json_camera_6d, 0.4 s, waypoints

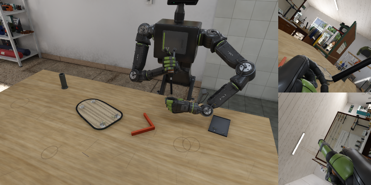R 192 -172 987, 35 2 -94, -94 -2 -35, 0, tips 66 95 80, 21 32 67, 5 29 60, -11 27 59, -29 44 73. L 155 32 1092, -66 -33 67, 74 -13 66, 0, tips 18 -40 105, 19 -53 107, 6 -43 67, -10 -41 60, -22 -40 55. Base. Camera 728, 0 -84 -54
{"right": {"position": [0.192, -0.172, 0.987], "rotation": [0.025, -1.000, -0.008, -0.935, -0.020, -0.353], "gripper": 0.000, "thumb": [0.066, 0.095, 0.080], "index": [0.021, 0.032, 0.067], "middle": [0.005, 0.029, 0.060], "ring": [-0.011, 0.027, 0.059], "little": [-0.029, 0.044, 0.073]}, "left": {"position": [0.155, 0.032, 1.092], "rotation": [0.130, -0.934, -0.332, 0.739, -0.132, 0.661], "gripper": 0.000, "thumb": [0.018, -0.040, 0.105], "index": [0.019, -0.053, 0.107], "middle": [0.006, -0.043, 0.067], "ring": [-0.010, -0.041, 0.060], "little": [-0.022, -0.040, 0.055]}, "base": [0.000, 0.000, 0.000]}

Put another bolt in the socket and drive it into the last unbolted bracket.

{"right": {"position": [0.190, -0.215, 0.981], "rotation": [0.026, -1.000, -0.009, -0.935, -0.021, -0.355], "gripper": 0.000, "thumb": [0.064, 0.095, 0.081], "index": [0.021, 0.033, 0.063], "middle": [0.005, 0.032, 0.058], "ring": [-0.012, 0.030, 0.055], "little": [-0.029, 0.044, 0.072]}, "left": {"position": [0.156, 0.031, 1.093], "rotation": [0.085, -0.928, -0.363, 0.875, -0.105, 0.472], "gripper": 0.000, "thumb": [0.018, -0.041, 0.105], "index": [0.019, -0.052, 0.106], "middle": [0.006, -0.044, 0.067], "ring": [-0.010, -0.041, 0.060], "little": [-0.021, -0.040, 0.055]}, "base": [0.000, 0.000, 0.000]}
